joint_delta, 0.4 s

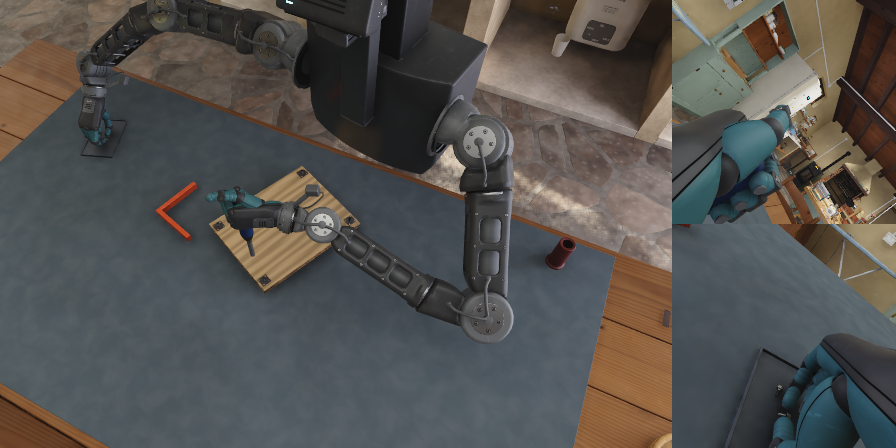R joints 32 88 -89 46 4 56 69, 291 -776 1, 4 2 -100, 93 38 4, 3, tips 17 34 106, 18 60 108, 6 44 74, -10 40 66. L joints 47 34 -72 129 -6 -20 149, 364 -147 345, -24 -97 6, -97 24 -6, 0, tips 55 -100 78, 22 -33 64, 5 -32 67, -11 -30 65. Torso joints 313. Base. Camera 742 409 1172, -44 -32 -84, -59 81 0

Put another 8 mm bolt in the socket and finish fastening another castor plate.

R498497499497504500497501t501499500i499500500m500500500r500500500 L506501496501504498499500t500500500i500498498m500496495r500498497 B500500500
